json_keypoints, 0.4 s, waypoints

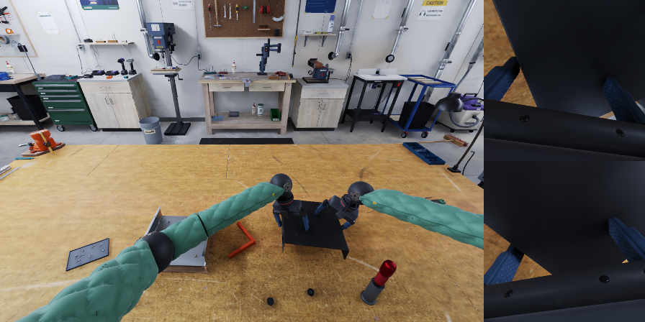R 790 -386 845, 19 30 -93, 45 82 36, 110. L 761 -220 845, -19 -31 -93, -43 -83 36, 110. Camera 157 -8 1568, 84 1 -54, 1 -100 -1
{"right": {"points": [766.7, -421.6, 957.0, 760.5, -438.7, 821.8, 819.1, -332.3, 868.1]}, "left": {"points": [783.9, -183.5, 957.2, 732.9, -274.0, 868.8, 789.4, -166.7, 821.9]}}

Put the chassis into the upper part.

{"right": {"points": [748.3, -374.4, 1012.5, 738.8, -385.4, 876.8, 813.6, -291.2, 926.3]}, "left": {"points": [792.6, -162.4, 1011.8, 727.5, -244.9, 924.8, 802.3, -150.3, 876.2]}}
